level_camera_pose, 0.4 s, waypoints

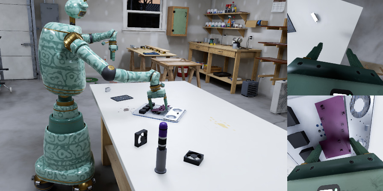R 119 521 1491, 22 97 -9, 89 -24 -38, 90. L -259 303 2119, -1 100 0, -31 0 95, 78. Base. Camera 557, 1 28 96, 100 -4 0
R530630623522597491589476462090 L435576780499600500469500595078 B500500500

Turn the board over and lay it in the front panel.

R530629623522597491589476462080 L435576780500600500469500595078 B500501500
